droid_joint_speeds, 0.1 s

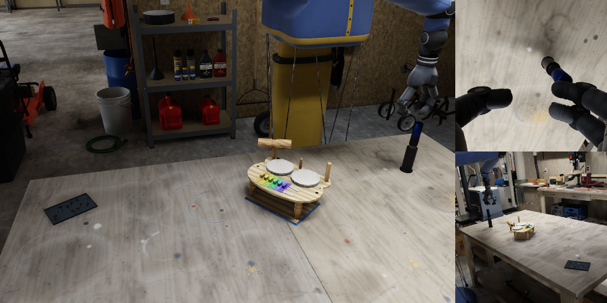R joints 98 13 -112 106 -69 2 76, 663 69 258, 0 0 -100, -26 96 0, 46, tips 0 -34 158, 15 34 160, -15 34 160. Torso joints 861. Base. Camera 1686 -843 793, -84 20 -50, 23 97 0

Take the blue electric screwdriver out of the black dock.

[-0.04, -0.26, 0.07, -0.15, -0.04, 0.02, 0.13, 0.70, 0.000, 0.000, 0.000, 0.000, 0.000, 0.000, 0.000, 0.000, 0.000, -0.005, 0.000, 0.000, 0.00]
